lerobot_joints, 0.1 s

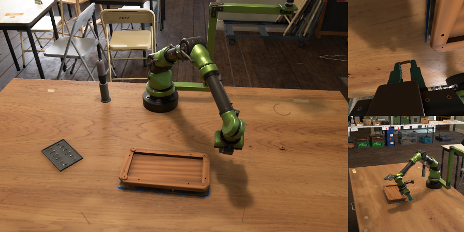R joints -33 51 -5 70 -13 102 -6, 363 274 62, -48 3 -88, -5 -100 0, 21. Camera 1166 121 830, -79 -4 -61, -6 100 1
{"j1.pos": -32.5, "j2.pos": 51.4, "j3.pos": -4.8, "j4.pos": 69.7, "j5.pos": -13.4, "j6.pos": 102.2, "j7.pos": -6.2, "grip.pos": 23}

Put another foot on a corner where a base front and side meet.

{"j1.pos": -30.6, "j2.pos": 51.2, "j3.pos": -6.9, "j4.pos": 66.7, "j5.pos": -14.7, "j6.pos": 97.8, "j7.pos": -6.4, "grip.pos": 19}
